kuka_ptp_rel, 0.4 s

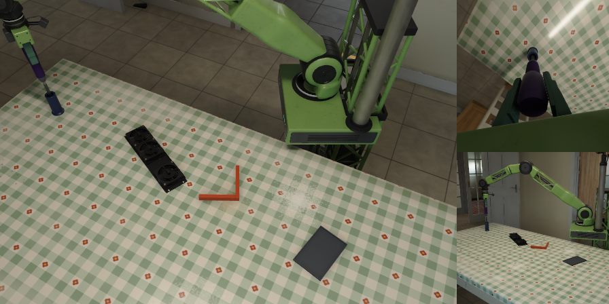R joints -1 49 65 0 65 -33, 1056 17 252, 1 1 -100, -55 84 0, 37. Torso joints 605. Base. Camera 390 1093 1084, 0 -63 -78, -100 0 0

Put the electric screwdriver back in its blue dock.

PTP_REL {A1 0.00, A2 1.31, A3 2.11, A4 0.01, A5 -3.42, A6 -0.03}
GRIP(27.5)
